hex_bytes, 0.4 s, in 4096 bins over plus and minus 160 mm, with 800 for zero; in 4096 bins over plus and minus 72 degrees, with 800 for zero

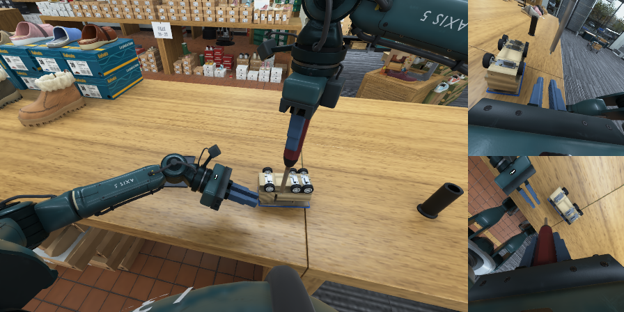R 114 218 291, 0 100 -1, 52 0 85, 29. L 47 414 296, 93 31 -21, -17 -13 -98, 12. Base. Head 13 42. Camera 507, 0 67 74, 100 0 0

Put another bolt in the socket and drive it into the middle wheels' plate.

7A2A198287FC808B05FF17C86D85D485E70A4FDEFF800800800800800
